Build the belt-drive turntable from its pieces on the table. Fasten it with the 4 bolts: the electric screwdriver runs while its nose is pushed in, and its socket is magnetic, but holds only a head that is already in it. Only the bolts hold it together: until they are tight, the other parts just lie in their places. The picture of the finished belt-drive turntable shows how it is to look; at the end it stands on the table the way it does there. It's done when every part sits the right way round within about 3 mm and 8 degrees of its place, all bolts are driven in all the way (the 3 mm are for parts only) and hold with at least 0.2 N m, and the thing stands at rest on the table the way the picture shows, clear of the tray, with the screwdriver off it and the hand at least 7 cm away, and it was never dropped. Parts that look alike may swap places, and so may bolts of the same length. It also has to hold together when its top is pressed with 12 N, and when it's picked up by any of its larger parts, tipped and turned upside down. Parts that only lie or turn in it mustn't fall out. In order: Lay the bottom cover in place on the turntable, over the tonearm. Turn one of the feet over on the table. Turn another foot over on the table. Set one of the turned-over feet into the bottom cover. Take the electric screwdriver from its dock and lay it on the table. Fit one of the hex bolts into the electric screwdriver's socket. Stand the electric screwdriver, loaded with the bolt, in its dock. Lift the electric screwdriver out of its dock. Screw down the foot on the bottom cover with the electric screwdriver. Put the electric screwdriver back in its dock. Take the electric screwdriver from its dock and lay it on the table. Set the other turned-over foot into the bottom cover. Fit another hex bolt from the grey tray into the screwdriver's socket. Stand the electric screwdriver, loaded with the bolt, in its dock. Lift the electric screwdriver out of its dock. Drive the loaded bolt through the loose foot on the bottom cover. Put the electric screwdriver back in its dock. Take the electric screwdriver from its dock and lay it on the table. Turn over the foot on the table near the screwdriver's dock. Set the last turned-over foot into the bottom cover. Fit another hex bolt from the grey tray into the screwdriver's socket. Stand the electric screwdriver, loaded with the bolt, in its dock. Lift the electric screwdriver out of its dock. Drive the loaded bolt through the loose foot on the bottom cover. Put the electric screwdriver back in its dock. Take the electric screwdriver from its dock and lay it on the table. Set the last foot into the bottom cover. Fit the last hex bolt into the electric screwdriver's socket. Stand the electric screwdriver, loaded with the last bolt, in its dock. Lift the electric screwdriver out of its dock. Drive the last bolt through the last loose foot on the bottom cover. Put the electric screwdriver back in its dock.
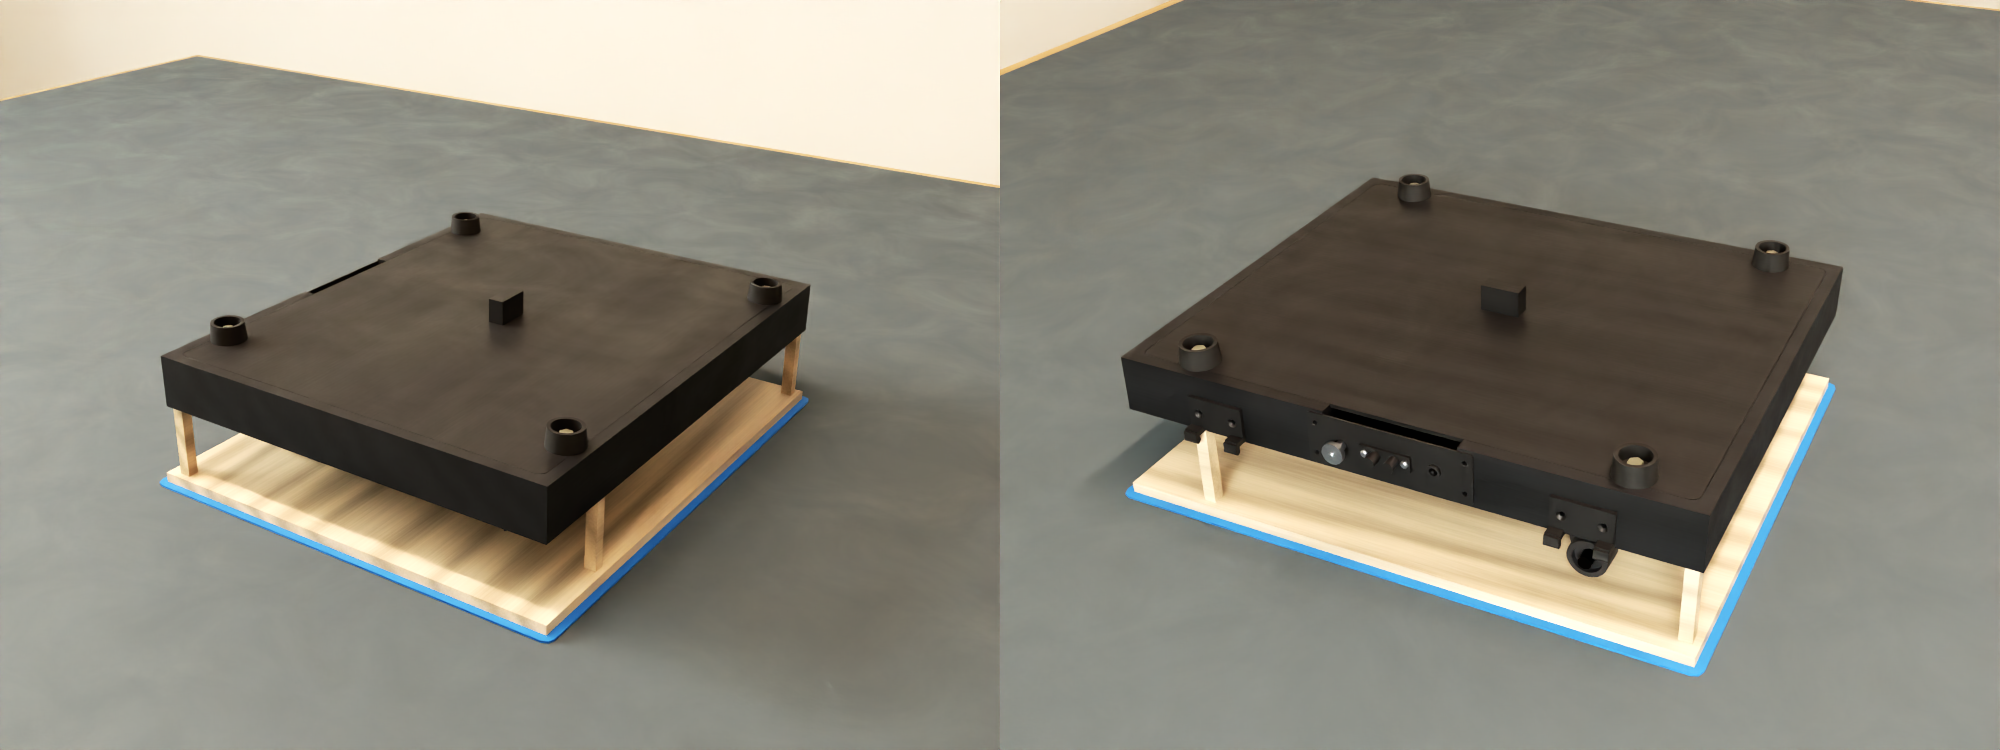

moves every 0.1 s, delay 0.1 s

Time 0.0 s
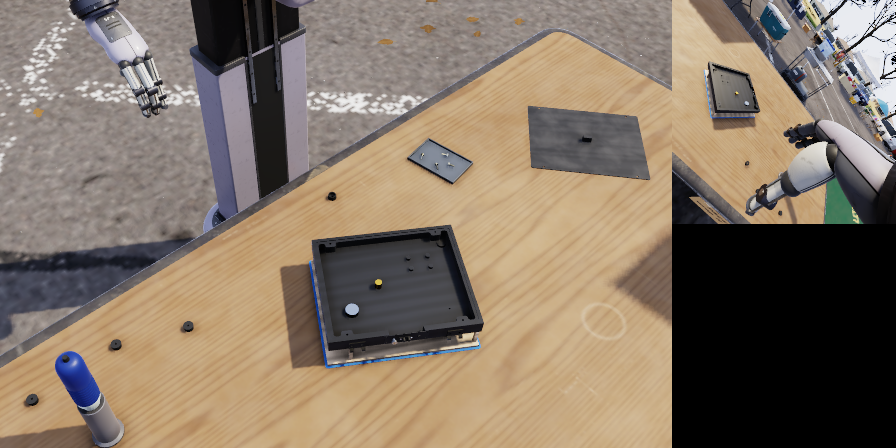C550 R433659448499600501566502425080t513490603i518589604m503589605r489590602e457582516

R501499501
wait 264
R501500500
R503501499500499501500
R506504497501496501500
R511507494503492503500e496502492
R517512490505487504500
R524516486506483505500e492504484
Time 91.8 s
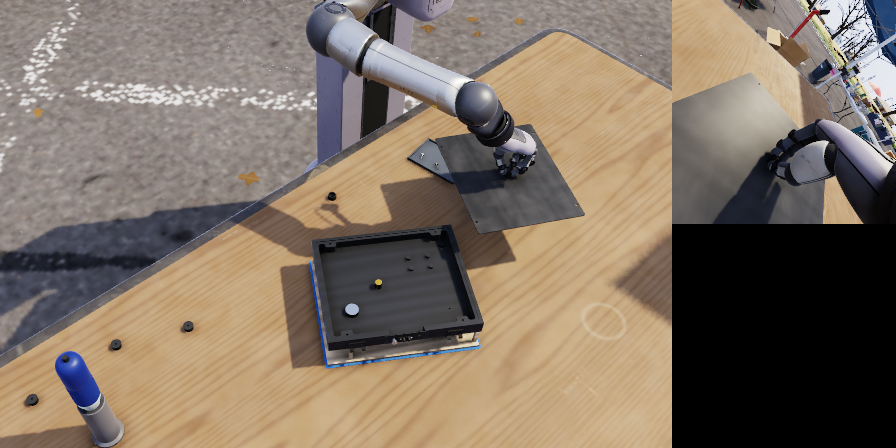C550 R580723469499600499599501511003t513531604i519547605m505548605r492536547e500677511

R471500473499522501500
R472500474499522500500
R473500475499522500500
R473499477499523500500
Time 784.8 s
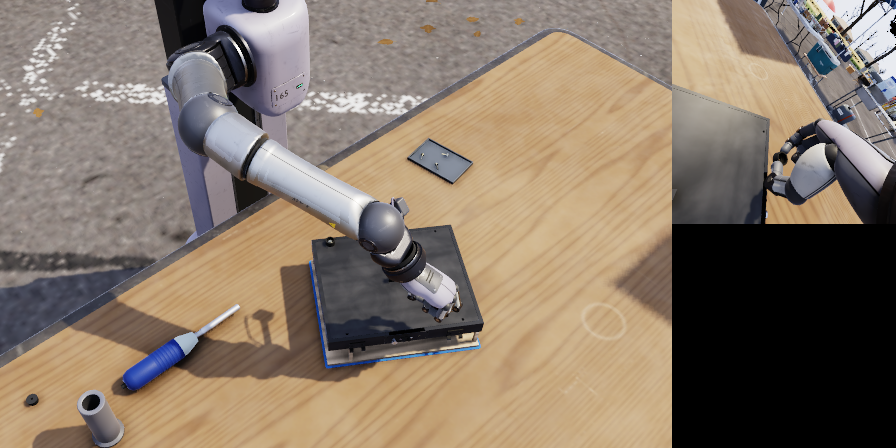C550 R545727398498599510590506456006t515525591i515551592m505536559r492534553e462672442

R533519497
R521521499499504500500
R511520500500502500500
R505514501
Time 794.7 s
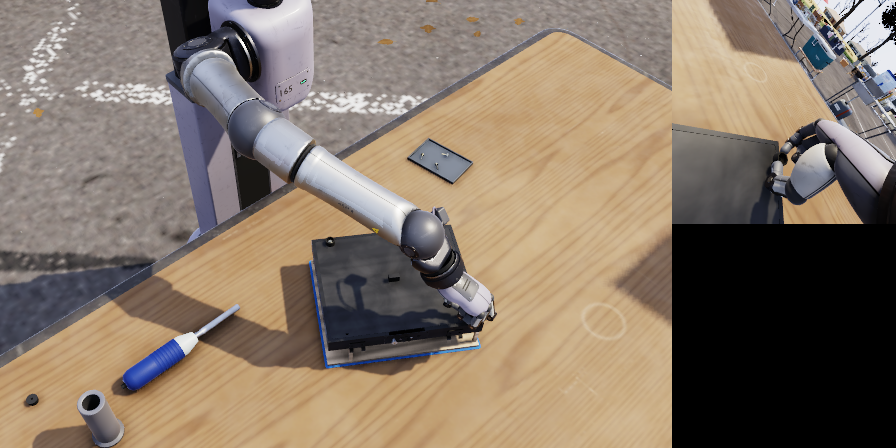C550 R556735400498600509588506452006t515525591i515551592m505536559r492534553e473678447

hold
hold
hold
hold
hold
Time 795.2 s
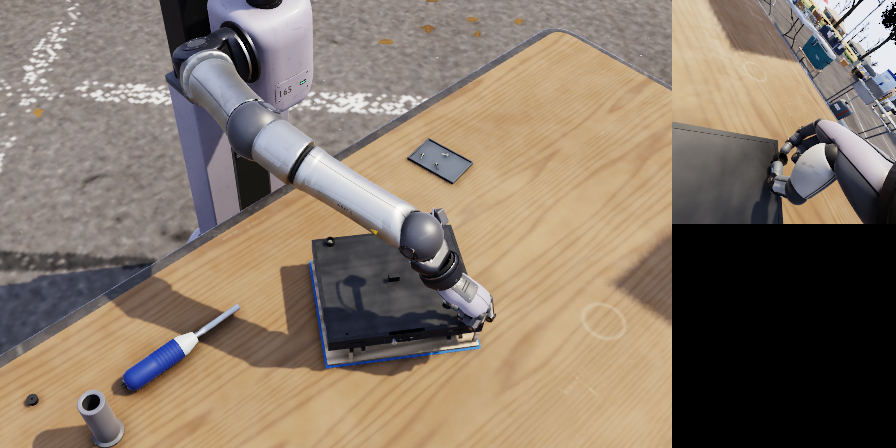C550 R556735400498600509588506452006t515525591i515551592m505536559r492534553e473678447

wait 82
R500500501
R500504501
R500508501e500510500
R500510501
hold
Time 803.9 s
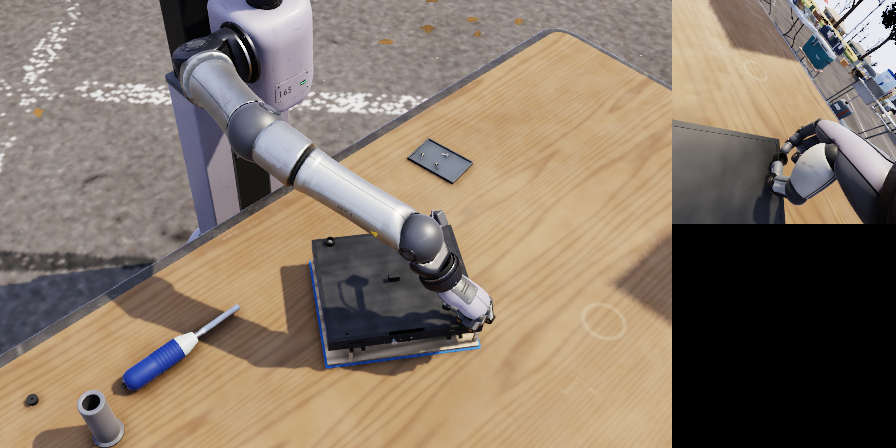C550 R556737400498600509588506452006t515525591i515551592m505536559r492534553e474680447

R500502501
R500500502
hold
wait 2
R500499501
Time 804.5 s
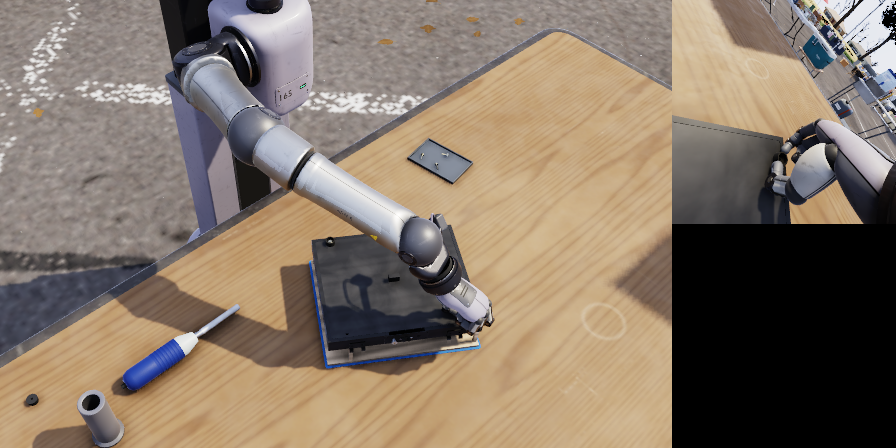C550 R556738400498600509588506452006t515525591i515551592m505536559r492534553e473681447

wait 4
Ri500499500
Rt499500500i500499500
Rt500498500i500502500
Rt500497500i500503499
Rt500495501i499504499
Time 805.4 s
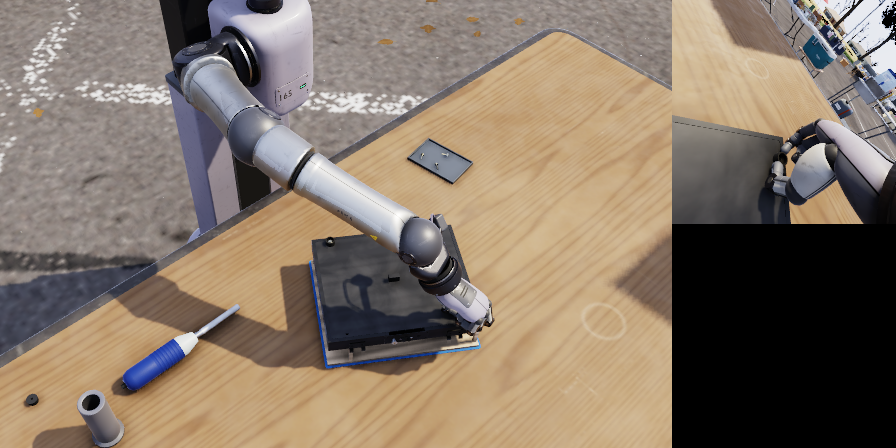C550 R556738400498600509588506452007t514524591i515552592m505536559r492534553e473681447

Rt500493500i499508500m500500501
Rt500496500m500500502r500500501
Rr500500502
Rm500500502
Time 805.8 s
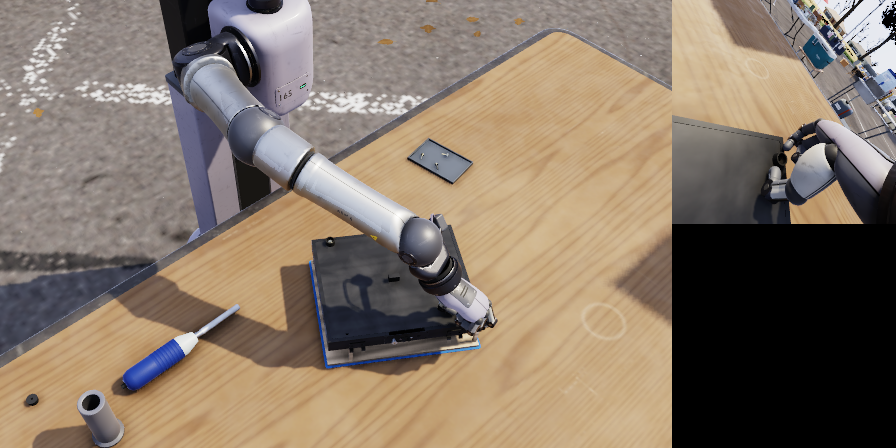C550 R556738400498600509588506452017t514518591i514560592m505536561r492534554e473681447

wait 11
R500498501
R500494501
R500487501e500490500
R500482502
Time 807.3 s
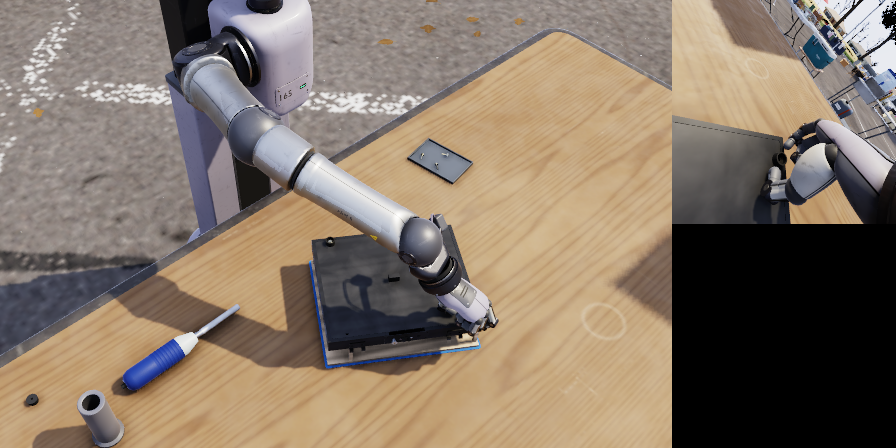C550 R556738400498600509588506452018t514518591i514561592m505536562r492534555e473681447

R500482502e500483500
hold
R500494501
hold
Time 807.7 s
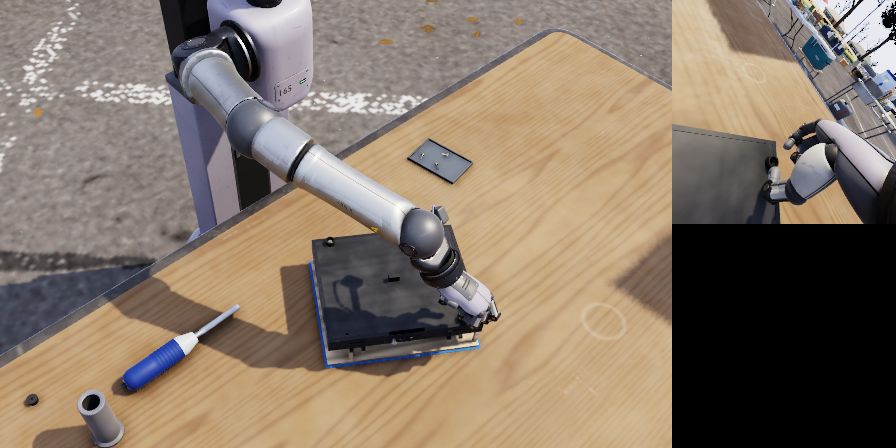C550 R556733400498600509588506452018t514518591i514561592m505536562r492534555e473676447

hold
hold
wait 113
Re498503498
Re496507496
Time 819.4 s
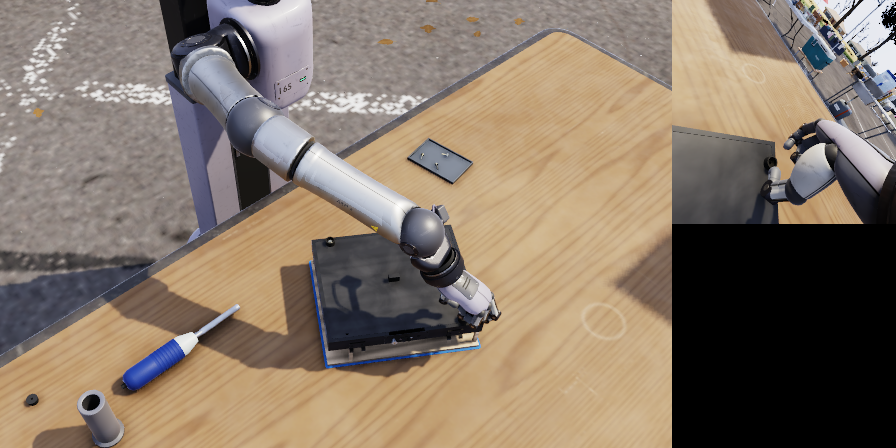C550 R556733400498600509588506452018t514518591i514561592m505536562r492534555e473676447

Re494511494
Re493514494
hold
Re496510496
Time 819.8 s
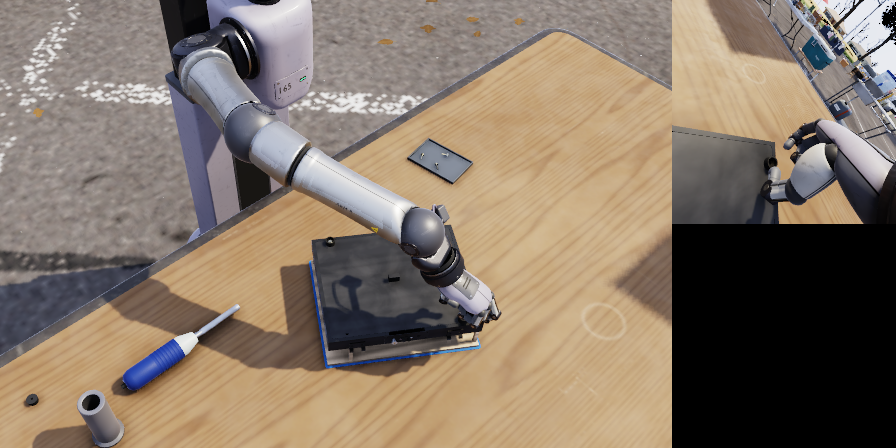C550 R556733400498600509588506452018t514518591i514561592m505536562r492534555e472680445

hold
hold
hold
hold
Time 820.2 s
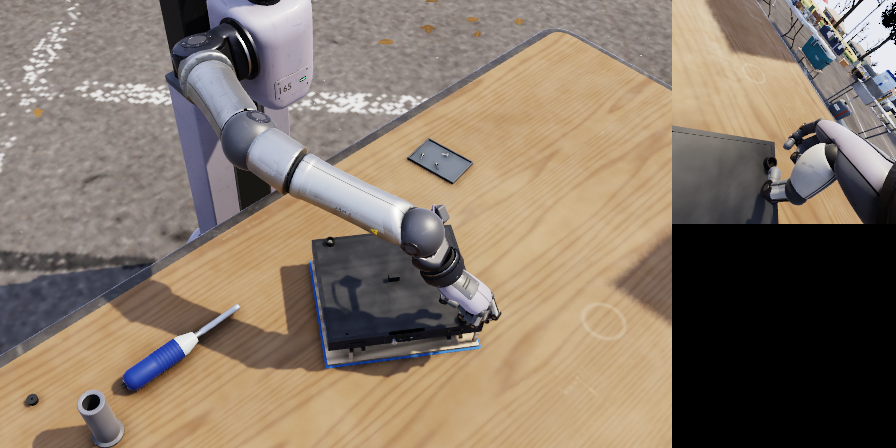C550 R556733400498600509588506452018t514518591i514561592m505536562r492534555e471681445

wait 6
Rt500503500i500497500
R500494503t500505500i500495500
R500487507
R500478514501499499500t500503500i500495500
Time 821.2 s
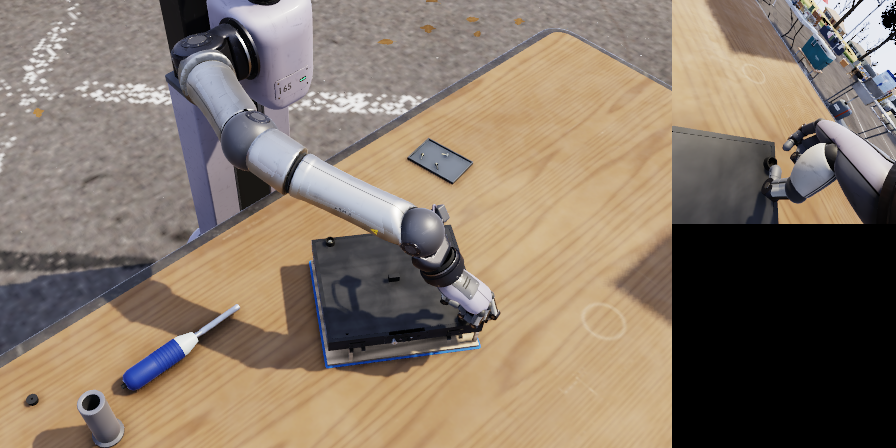C550 R556732401498600509588506452012t514522591i514557592m505536562r492534555e471681445

R499472524502498499500i500495500
R499473537503498498500t500502500
R500480550504498498500t500502500i500497500
R500489562504497498500t500503500i500499500e478477501
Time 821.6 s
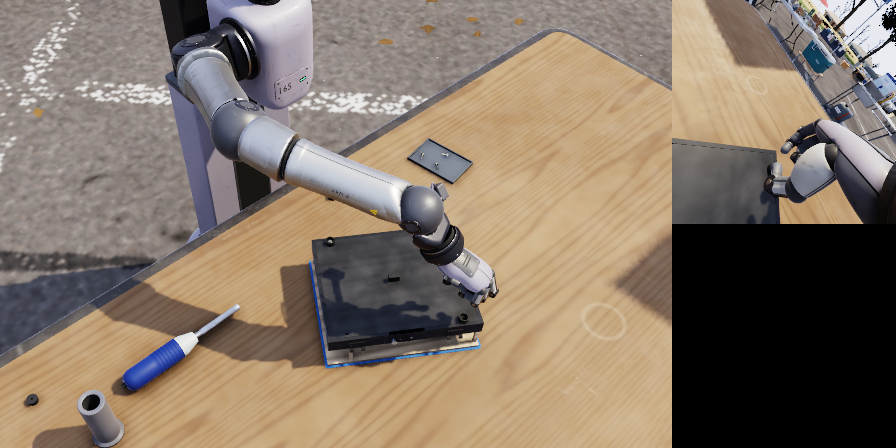C550 R556724410500599511588505454007t514524591i515552592m505536562r492534555e466674445

R500495570505497498500t500500499i500498499
R500499574504497499500t501506497i502493497m500501499r500500499
R500499575505497499500t501511494i502488493m500500497r500500497e489478506
R500500575504497499500t502513494i503488493
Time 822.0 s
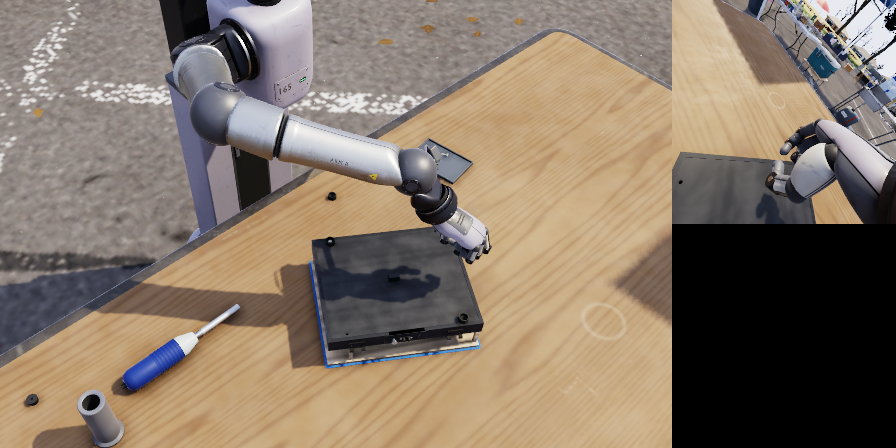C550 R556723431501599515590506457000t515530588i516545589m505537561r492534554e461667446

R499500575505497498500t500497502i499506503m500500502r500500502
R499500574504497498500m500500502e500478511
R500499573504497498500m500500502
R500499572504497499500m500500501
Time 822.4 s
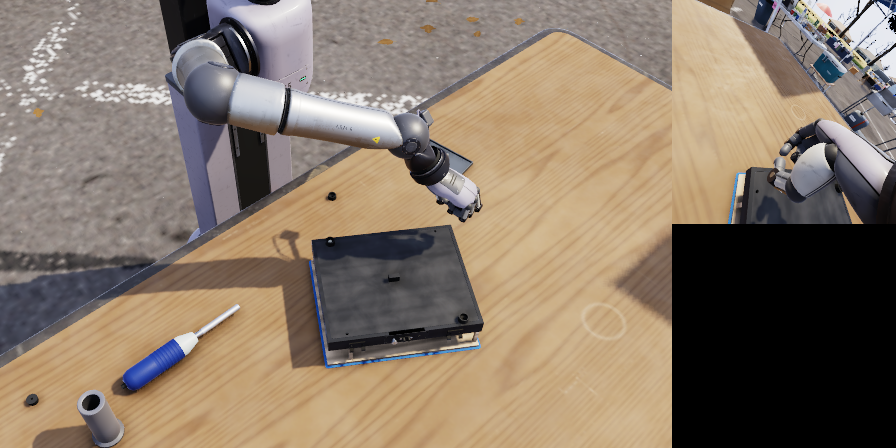C550 R555723453503598520591505459002t515529590i515550591m505536562r492534556e460660449

R500500572504498499500
R500500572505498499500e513479519
R499500572505497498500
R499505571505497498500
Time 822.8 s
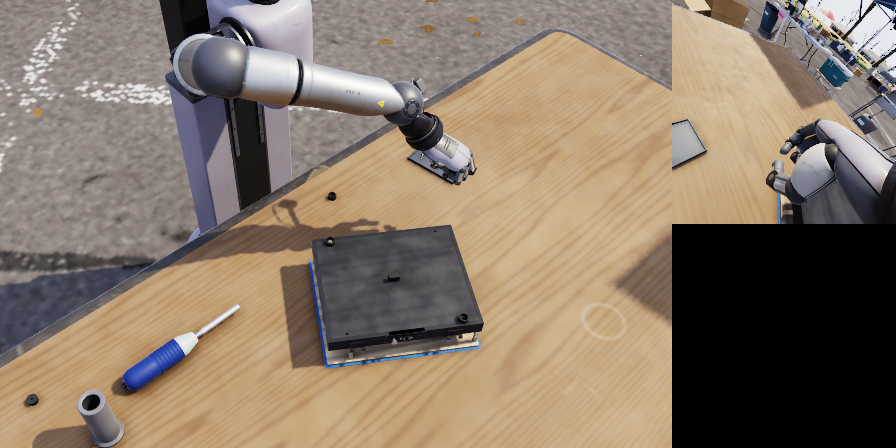C550 R555723474504597524592506462003t515528590i515551592m505536562r492534556e464653455

R499515568504497498500e524485524
R500530557
R501546544503498499500e535509511
R501552530
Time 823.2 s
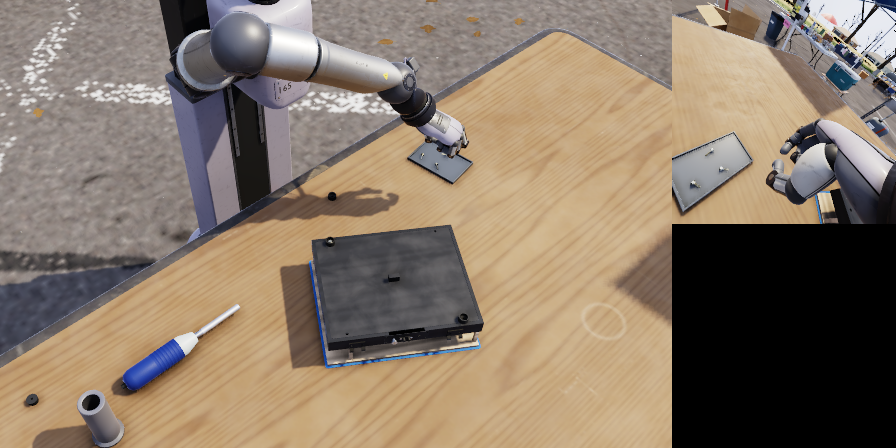C550 R555730493505596527593505464003t515527590i515551592m505536562r492534556e472650462

R501552521503499499500
R500542515502499499500
R500532511
R500519507
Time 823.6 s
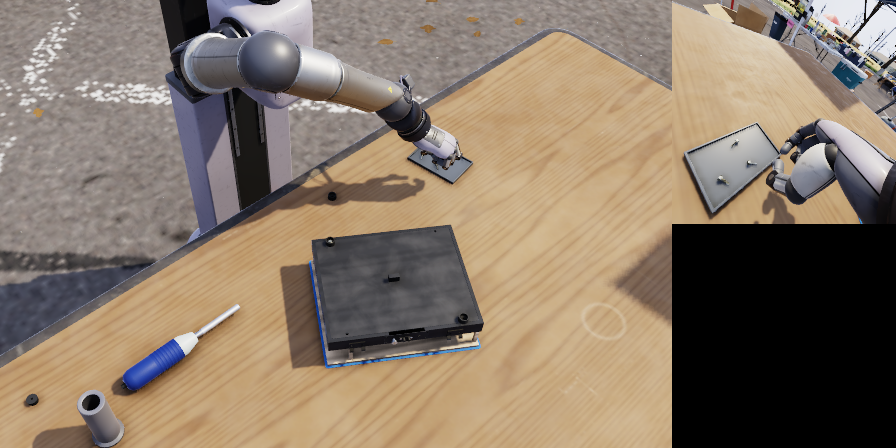C550 R555744498505595529594506466003t515527590i515551592m505536562r492534556e480659459

R500510504
hold
hold
hold
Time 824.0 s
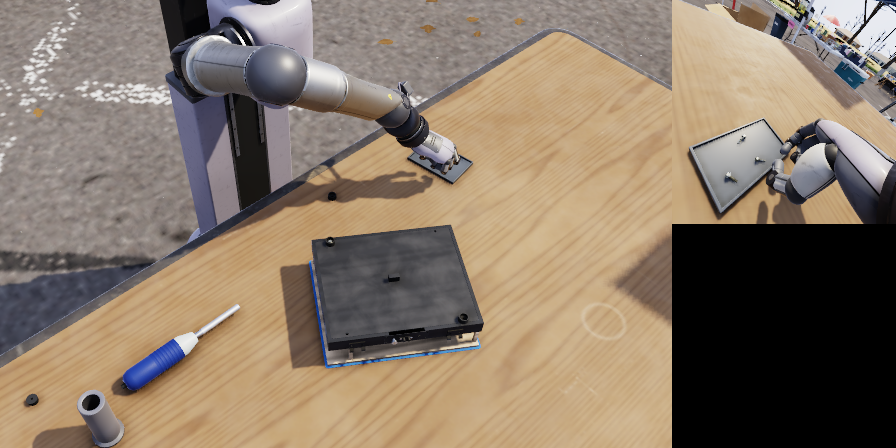C550 R555747499505595530594505466003t515527590i515551592m505536562r492534556e481661459

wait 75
R500501501
R501505504
R502510507
R503514511
R503516512
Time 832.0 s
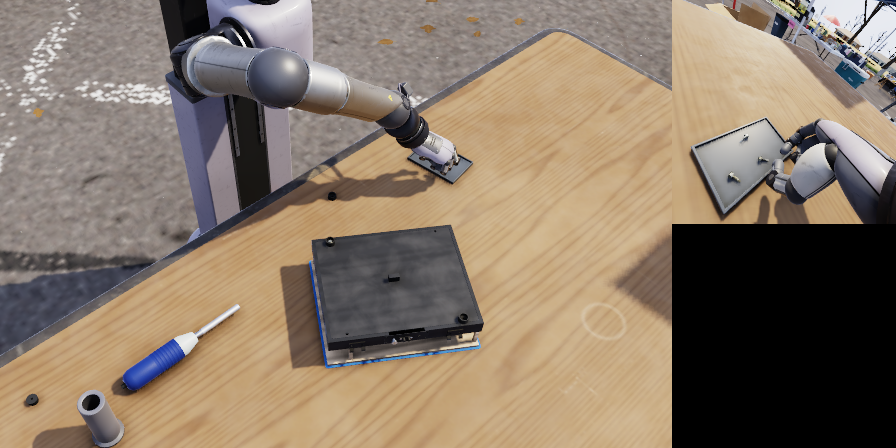C550 R556749500505595530594505466003t515527590i515551592m505536562r492534556e483663458

R502515509
R501514506
R500511503
R500508502
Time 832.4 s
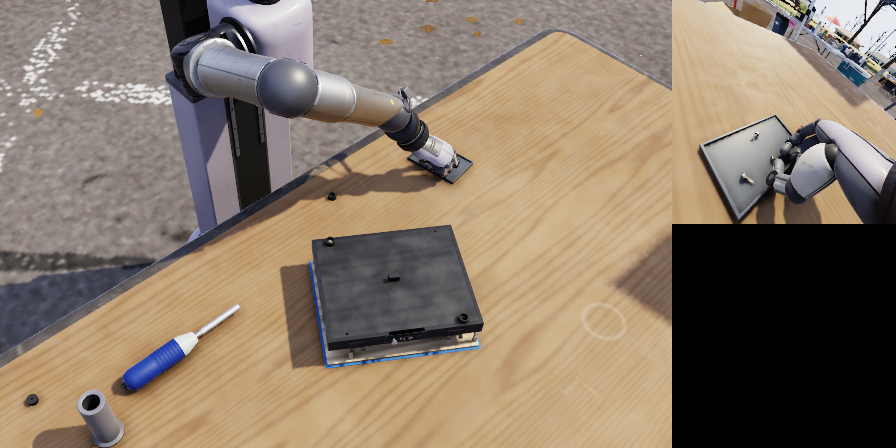C550 R556754503505595530594505466003t515527590i515551592m505536562r492534556e485668458

R500505501
hold
hold
hold
hold
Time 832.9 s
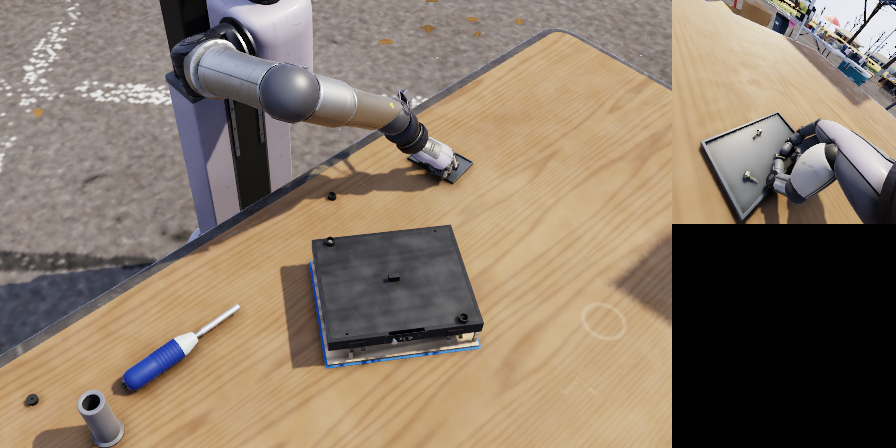C550 R556755503506595530594505466004t515527590i515551591m505536562r492534556e486669458

hold
hold
Ri500501501
hold
Ri499501501
hold
hold
Ri499502501
hold
hold
hold
hold
hold
hold
hold
hold
hold
Ri499502502
hold
hold
hold
hold
hold
hold
hold
hold
hold
hold
hold
hold
hold
hold
hold
hold
hold
hold
Ri500502501
hold
hold
Ri499502501
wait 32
Ri499503501
hold
hold
hold
hold
Ri499502502
hold
hold
hold
hold
hold
Ri499502501
hold
hold
Rt500503500i500498501
Rt500504500i501495500
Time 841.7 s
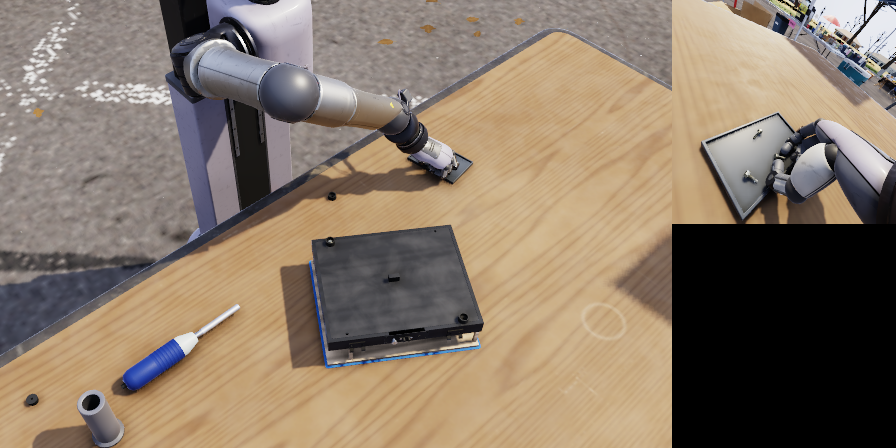C550 R556755503506595530594505466003t515528590i515551592m505536562r492534556e486669458

Rt500504500
Rt500503500i501495500
Rt500503500i500495500
Rt500503500
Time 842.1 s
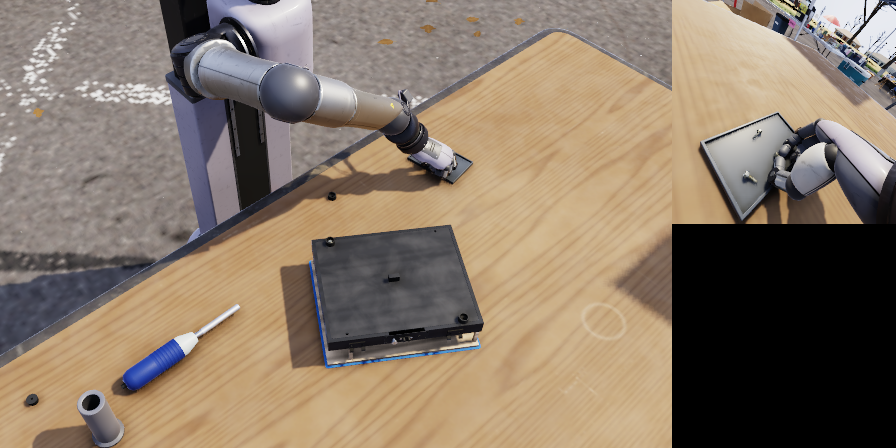C550 R557755503506595530594505466000t515532590i516545591m505536562r492534556e486669458

Rt500503500i500497500
Rt500500499i500499499r500500499
Rt500501498i500497498m500500498r500500498
Rm500500497r500500497
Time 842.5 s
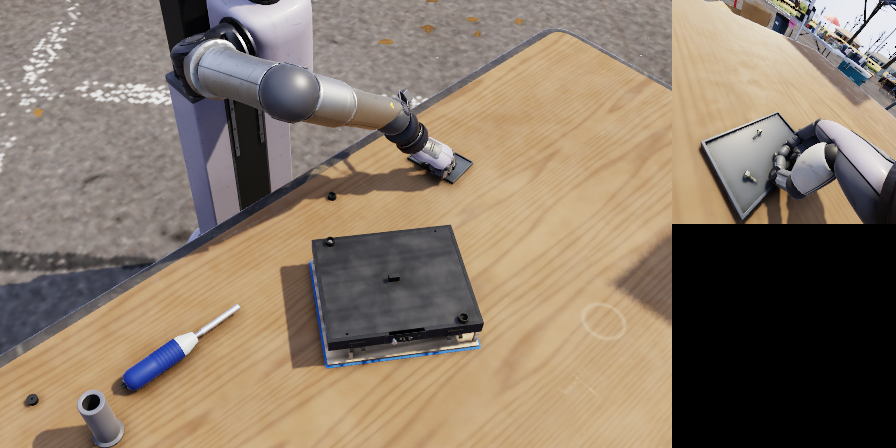C550 R556755503506595530594505466000t515533590i516544591m505536562r492534555e486669458

Rt500503499
R499499501m500500497r500500498
R499498501r500500498
R500497501m500500497r500500498
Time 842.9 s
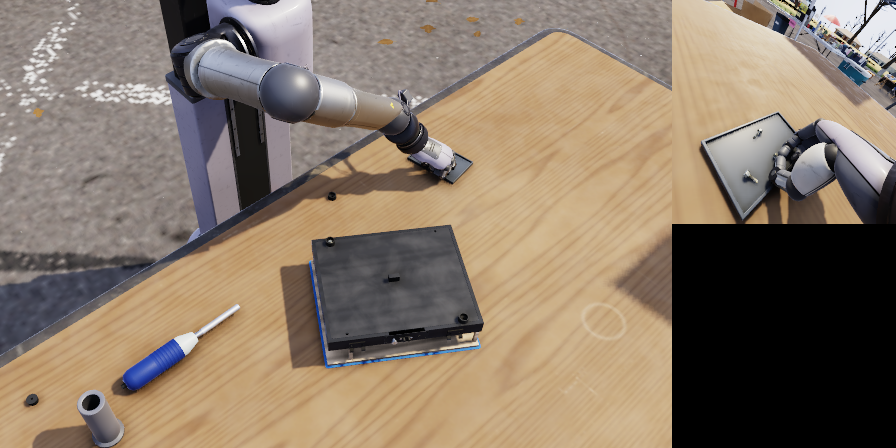C550 R556755503505595530594505466000t515533590i516544591m505536558r492534552e486669458

R500495501i501497499r500500498
R500492501m500501498r500501498
R500489501
R500484501
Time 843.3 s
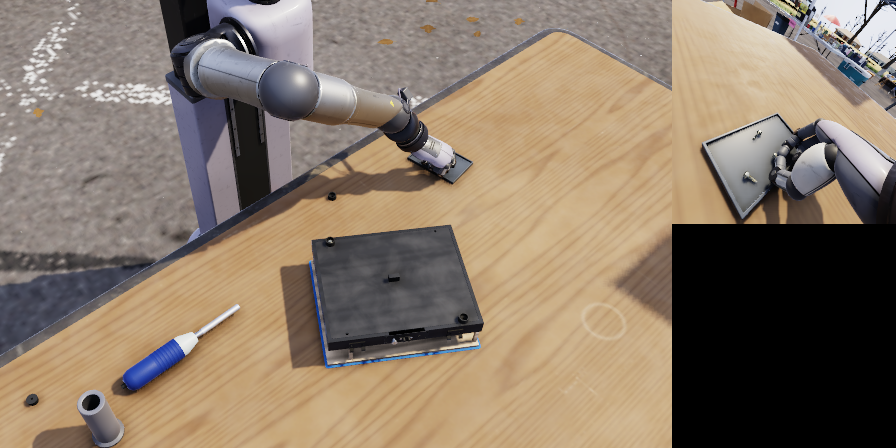C550 R556753503505595530594505466000t515533590i517543592m505537556r492535550e485667458

R500479500
R500474500
R500472500
R500477501501500500500
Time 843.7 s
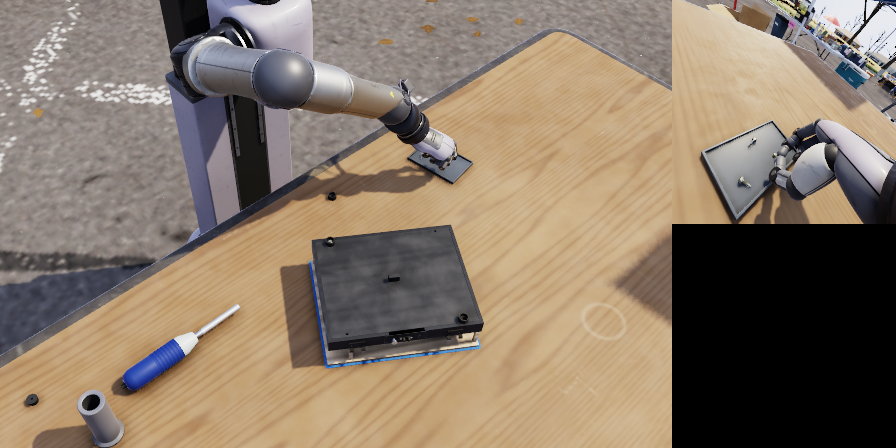C550 R556746503506595530594505466000t514533590i517543592m505537556r492535549e483662460

hold
Rt501502499i500497498
hold
hold
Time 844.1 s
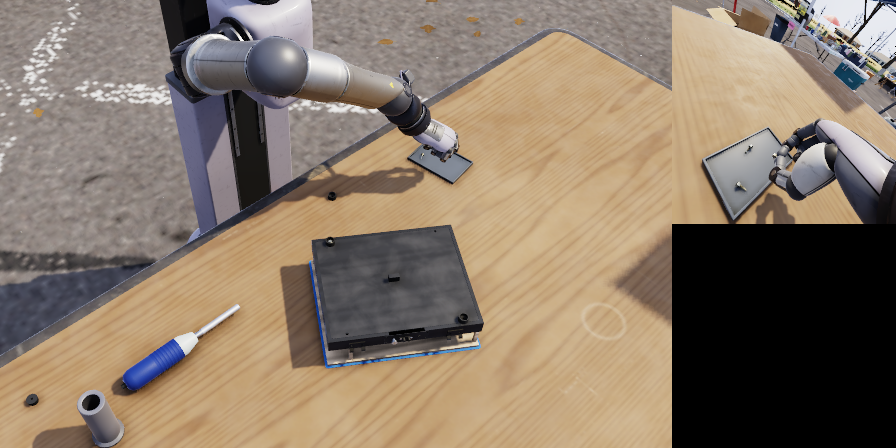C550 R556743503505595530594506466000t515533590i516543592m505537556r492535549e481659460

hold
hold
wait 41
R500498500
R500493501e498492505
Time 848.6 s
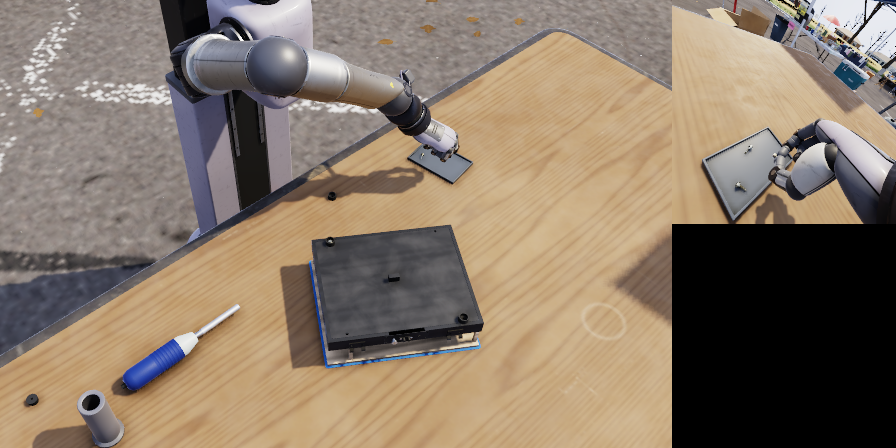C550 R556743503505595530594506466000t515533590i516543592m505537556r492535549e481659460

R500486501
R500477501
R500469500
R500465500
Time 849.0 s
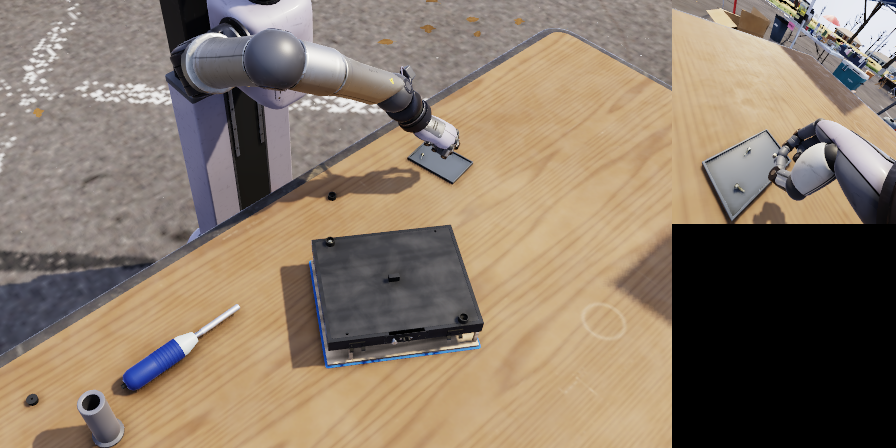C550 R556739503505595530594506466000t515533590i516543592m505537556r492535549e479654463

R499465501
R500470501
R500477502
R500486501
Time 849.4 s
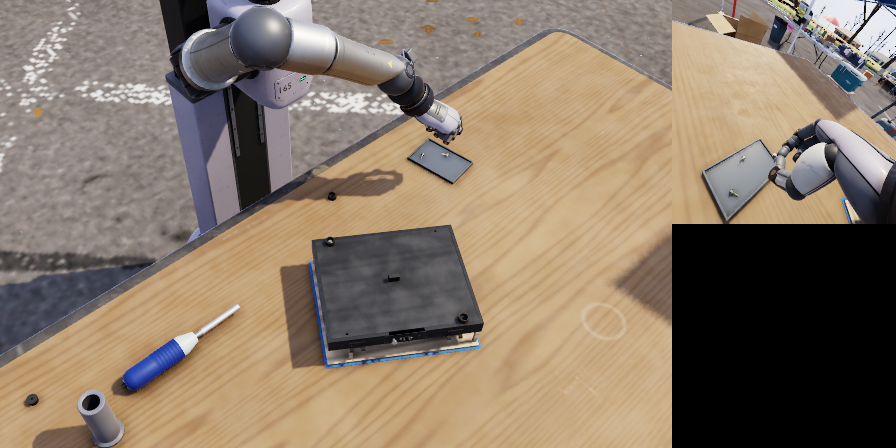C550 R556729503505595530594505466000t515533590i516543592m505537556r492535549e475648465

hold
hold
hold
hold
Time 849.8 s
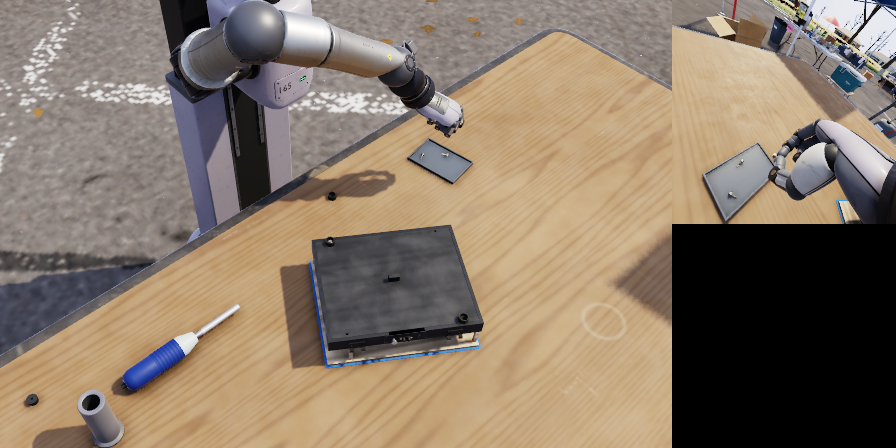C550 R556726503505595530594506466000t515533590i516543592m505537556r492535549e474647466

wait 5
R500495501
R500487501e500487501
R500477501e500477501
R500468501e501467500
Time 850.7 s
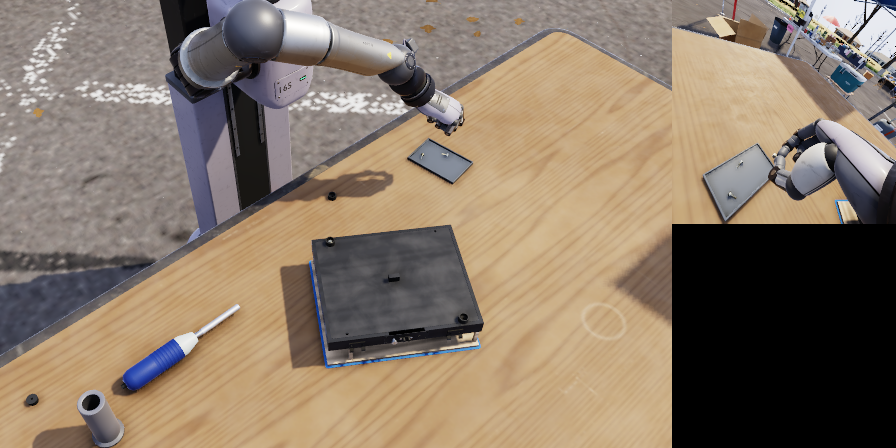C550 R556723503505595530594506466000t515533590i516543592m505537556r492535549e474645466

R500464501e502462500
R500464501e502462499
R500468500e503465499
R500476500e503474498
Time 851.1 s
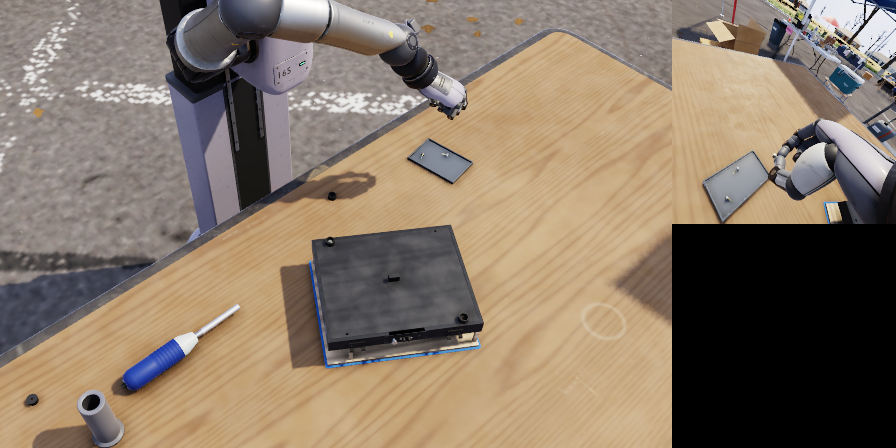C550 R556713503505595530594506466000t515533590i516543592m505537556r492535549e473635466

hold
hold
hold
hold
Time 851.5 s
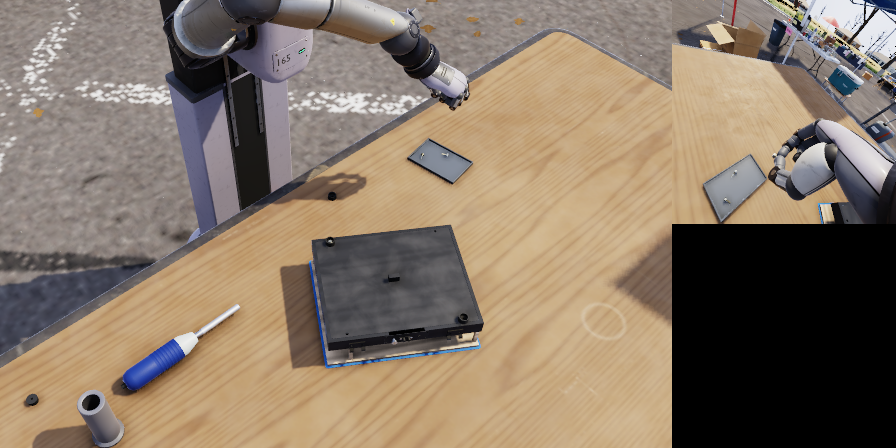C550 R556710503505595530594506466000t515532590i516543592m505537556r492535549e474631466

hold
R500499501
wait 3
Rt500502500
B500499500
Ri500496497 B501490500
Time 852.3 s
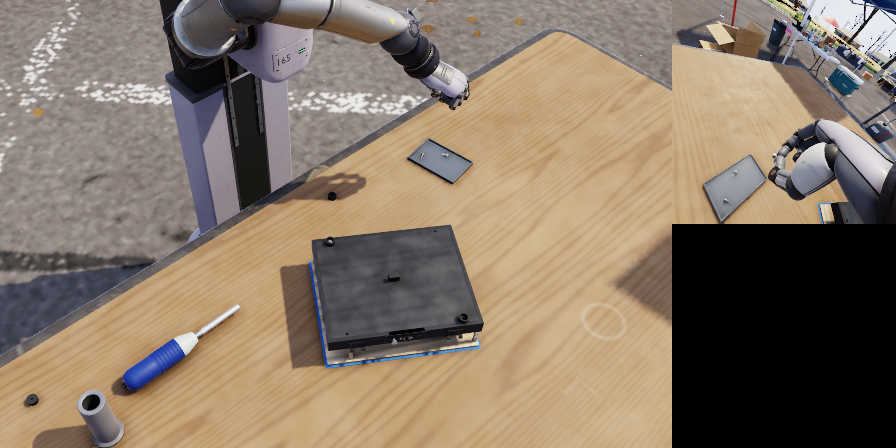C550 R556709503505595530594506466000t515532590i516543592m505537556r492535549e474630466

Rt500503499 B501475500
Ri501496498 B502461500
Ri501497499 B503456500
Rt500503498 B503461500
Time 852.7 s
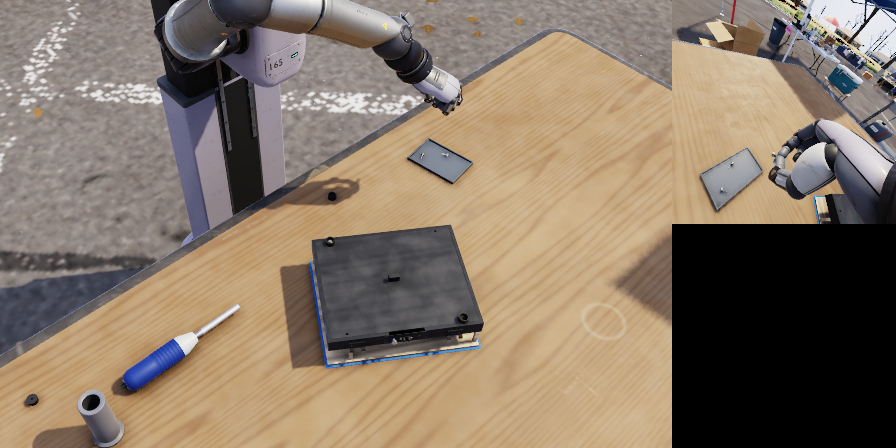C550 R548710495505595530594506466000t515533591i516542591m505537556r492535549e464630456

Rt500504498i500498499 B501475500
hold
hold
hold
